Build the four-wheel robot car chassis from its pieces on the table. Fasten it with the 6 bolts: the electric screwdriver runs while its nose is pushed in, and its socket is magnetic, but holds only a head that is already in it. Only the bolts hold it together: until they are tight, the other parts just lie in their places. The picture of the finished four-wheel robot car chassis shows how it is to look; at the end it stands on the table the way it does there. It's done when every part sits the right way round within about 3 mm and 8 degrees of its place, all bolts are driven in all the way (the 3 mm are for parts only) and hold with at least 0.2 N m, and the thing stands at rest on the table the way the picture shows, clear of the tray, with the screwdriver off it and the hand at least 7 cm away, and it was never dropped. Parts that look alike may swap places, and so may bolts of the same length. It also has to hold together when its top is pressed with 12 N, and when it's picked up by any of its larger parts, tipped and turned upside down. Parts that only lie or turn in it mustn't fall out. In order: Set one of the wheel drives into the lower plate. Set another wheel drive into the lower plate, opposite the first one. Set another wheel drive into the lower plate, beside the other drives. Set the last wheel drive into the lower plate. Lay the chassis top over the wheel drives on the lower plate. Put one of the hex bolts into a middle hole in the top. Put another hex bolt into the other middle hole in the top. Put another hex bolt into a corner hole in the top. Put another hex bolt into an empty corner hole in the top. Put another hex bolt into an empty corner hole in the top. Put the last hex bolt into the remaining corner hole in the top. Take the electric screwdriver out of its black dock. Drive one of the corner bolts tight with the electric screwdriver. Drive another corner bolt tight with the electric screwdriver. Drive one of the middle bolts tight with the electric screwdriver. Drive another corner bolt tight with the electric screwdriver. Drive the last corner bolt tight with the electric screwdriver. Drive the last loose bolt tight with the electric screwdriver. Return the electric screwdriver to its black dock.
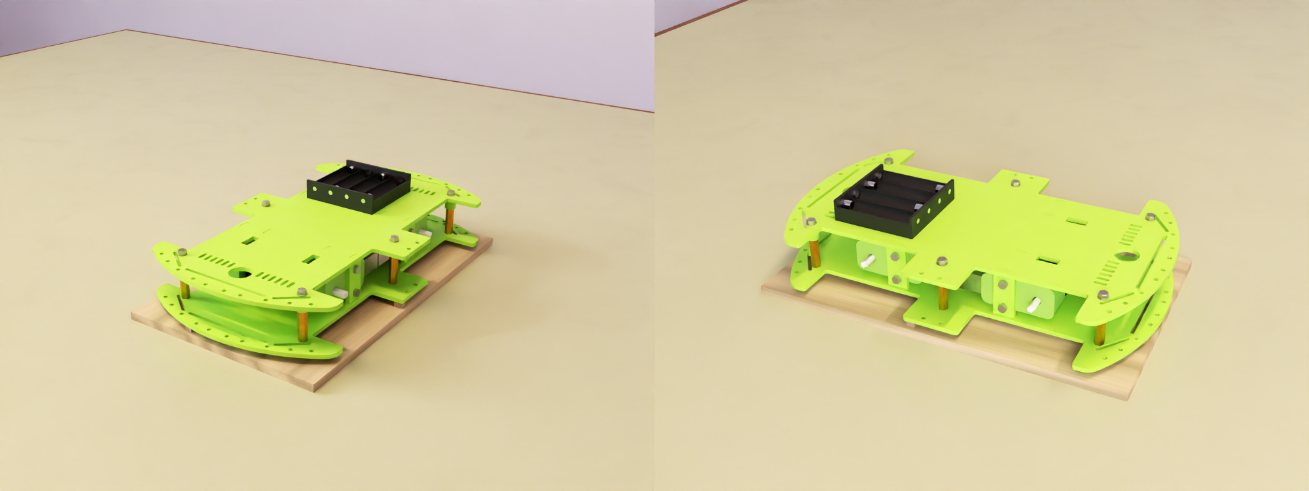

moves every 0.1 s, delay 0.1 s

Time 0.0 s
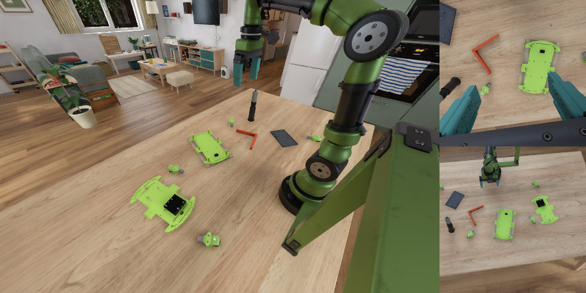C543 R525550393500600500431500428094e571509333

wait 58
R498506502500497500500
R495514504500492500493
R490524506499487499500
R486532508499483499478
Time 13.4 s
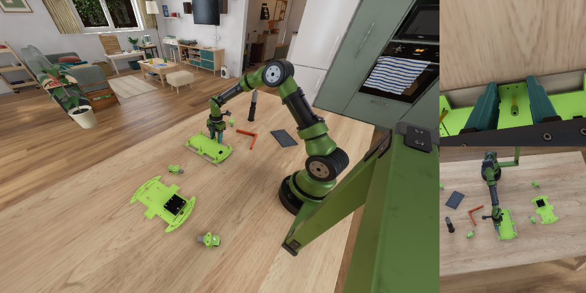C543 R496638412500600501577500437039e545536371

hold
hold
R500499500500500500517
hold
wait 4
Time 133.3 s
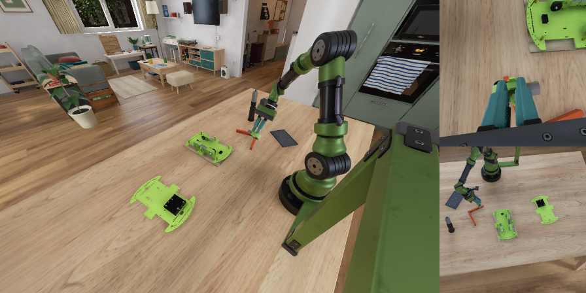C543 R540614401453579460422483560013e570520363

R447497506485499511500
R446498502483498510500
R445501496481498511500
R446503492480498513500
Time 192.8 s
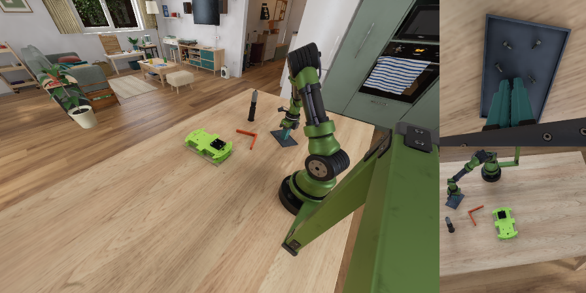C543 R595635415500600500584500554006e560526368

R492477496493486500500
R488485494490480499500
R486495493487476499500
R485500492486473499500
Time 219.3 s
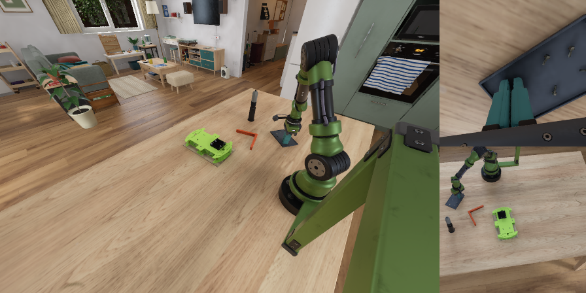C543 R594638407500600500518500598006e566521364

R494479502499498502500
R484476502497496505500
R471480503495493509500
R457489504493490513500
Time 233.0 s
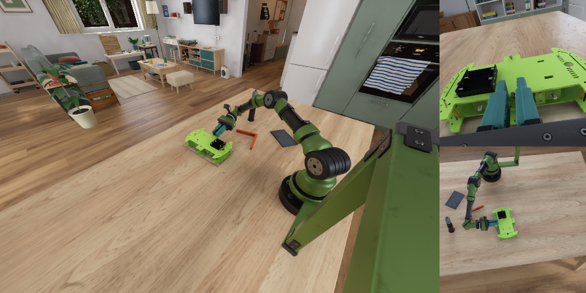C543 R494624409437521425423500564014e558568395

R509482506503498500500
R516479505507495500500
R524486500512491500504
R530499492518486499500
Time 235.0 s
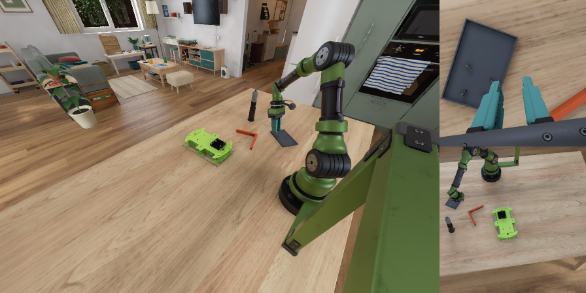C543 R583624416512595473428489431029e582525371

R546500506514480500500
R537510505512484500500e502493489
R525518503508490500507
R511521502
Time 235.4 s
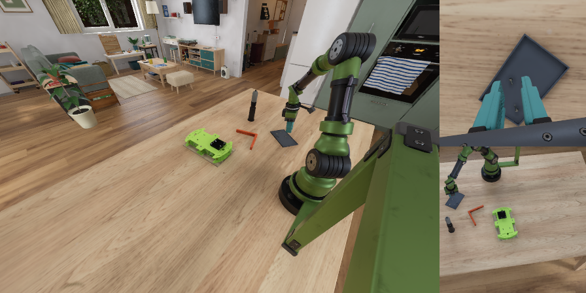C543 R602628418516599496451505413026e585519363

R503518500501499500500
hold
hold
hold
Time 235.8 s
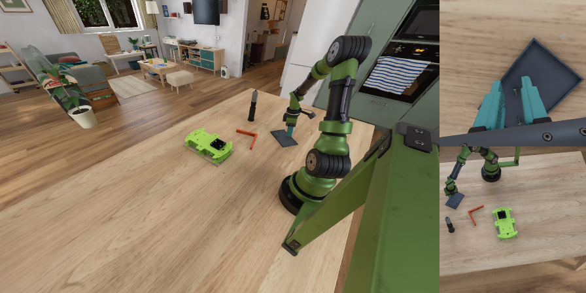C543 R603632418516599497451506413026e586521365

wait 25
R500502500500500500486
R500505500
R500507500499500500500
R500508500
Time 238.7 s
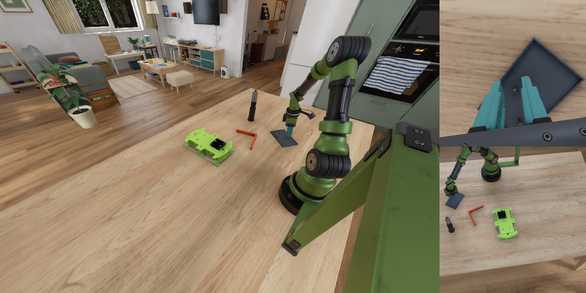C543 R603633418516599497451506413025e586521365

R500508501500499499500
R500508500
R500506500
R501505500
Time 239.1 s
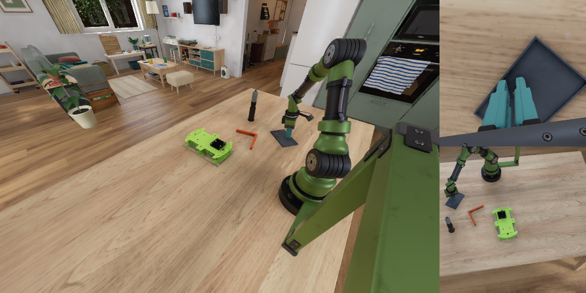C543 R603637418517598497452506412012e586523368

hold
hold
R500500499500500500488
hold
R500500500
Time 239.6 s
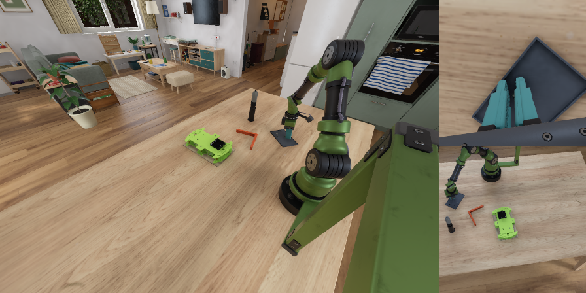C543 R603638418517598497452506412012e586523368

hold
hold
hold
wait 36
R500498500
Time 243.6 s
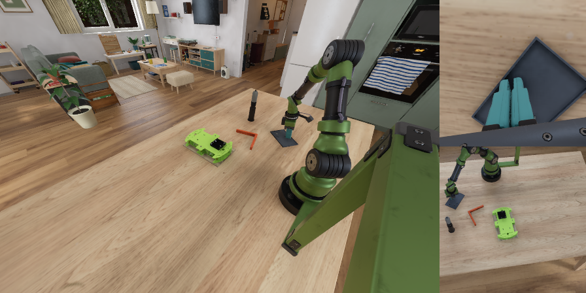C543 R603638418517598497452506412006e586523368

R500490500
R498481499
R490475497499497497500
R480475494498494493500
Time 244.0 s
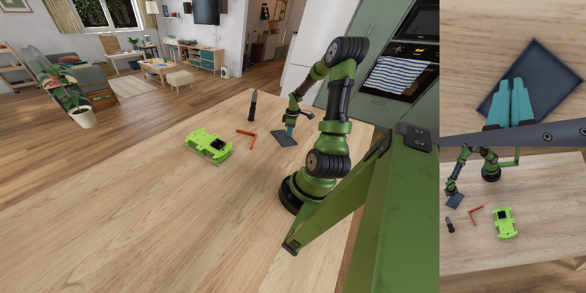C543 R601631418519598497454506412006e584520364

R469481491498491489500
R461487488498488485500
R456490487499487484500
R455491486499487484500
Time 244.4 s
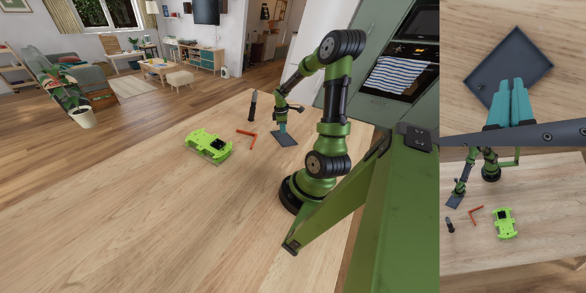C543 R585624413538592499470511405006e573517358

R455492485499487484500
R455492484500486483500
R455492483501486483500
R455493482502486484500
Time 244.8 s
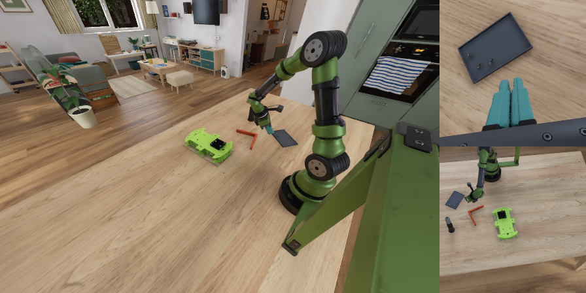C543 R566620407559580509494516401006e560518356

R455493481502486484500
R456494481502486483500
R457495481503486483500
R457495480503486484500
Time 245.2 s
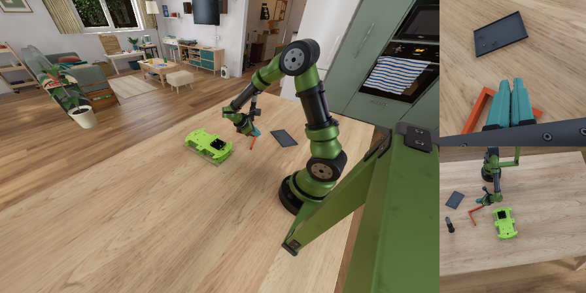C543 R546618399574563526519518403006e545523353

R457495479503486484500
R458495478504485484500
R458495477504485484500
R456495477504485485500
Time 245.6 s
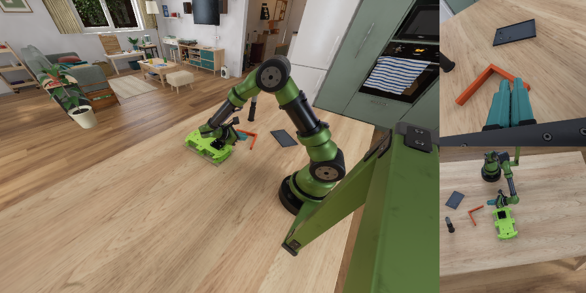C543 R527615390578543545543515411006e529531345

R456496476505485485500
R457496475505485484500
R456496474505484484500
R457497476505484485500
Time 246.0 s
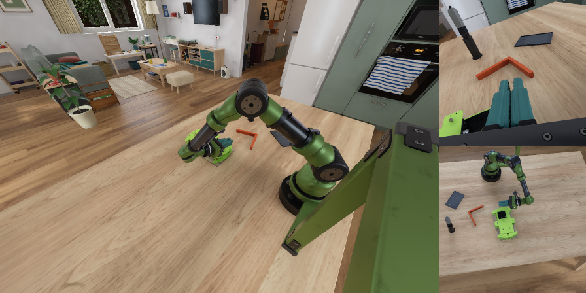C543 R508613379573521565565508424006e516543331

R463505480504486487500
R473513485503489490500
R487517495502494495500
R498517502
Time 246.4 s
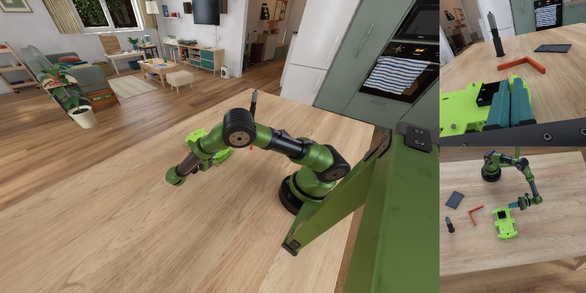C543 R496618373564507576576500435006e509554321

R502511504
hold
hold
hold
hold
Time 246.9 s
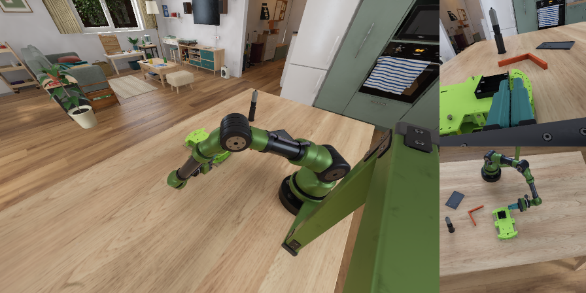C543 R496620374564508576576501435006e508556322

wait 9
R501502500500500499500
R501504500
R501504500e498504503
R500504499
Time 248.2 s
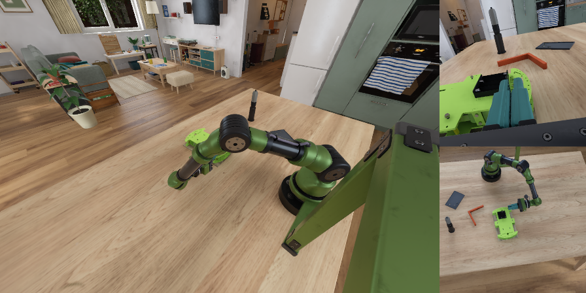C543 R497622374564507576576500435006e508557322

R500503500
R499503500
hold
R500501500
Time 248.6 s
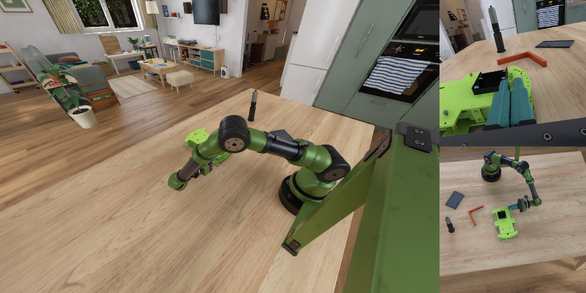C543 R497623374564507576576500435006e507558323

R501501501
R501501502
R499501501
hold
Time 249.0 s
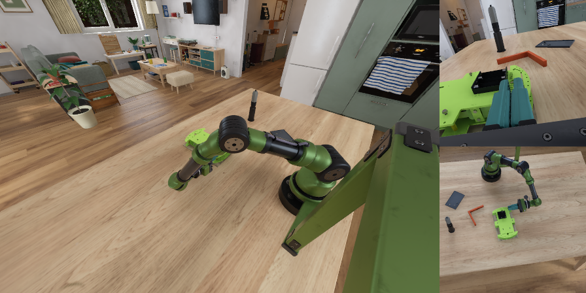C543 R497623374565507576576500435006e507558323

R499500500
R501500499
R501500500
R500501501
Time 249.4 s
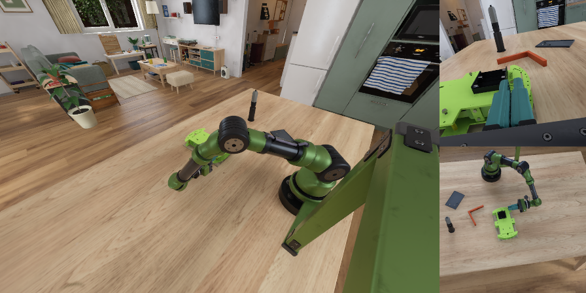C543 R497623374564507576576500436006e507558323

hold
R500501501
hold
hold
hold
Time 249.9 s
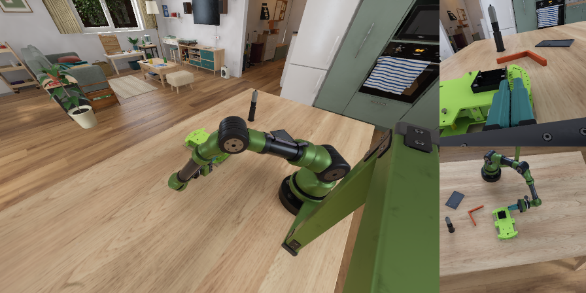C543 R497624374565507576576500435006e507558323

hold
hold
hold
hold
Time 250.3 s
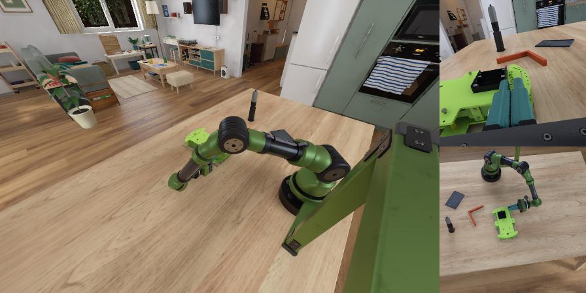C543 R497624374565507576576500435006e507558323

hold
R500501500501499500500
R500501500501499500514
R500501500500500500508
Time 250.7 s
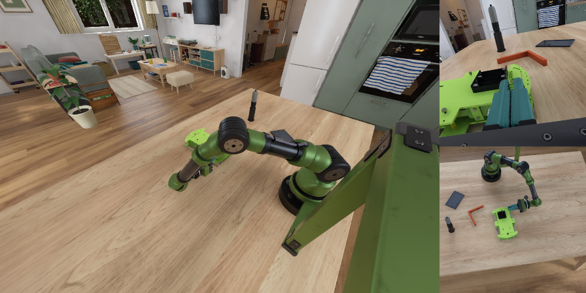C543 R497624374564507577577500436006e507558322

hold
hold
hold
hold
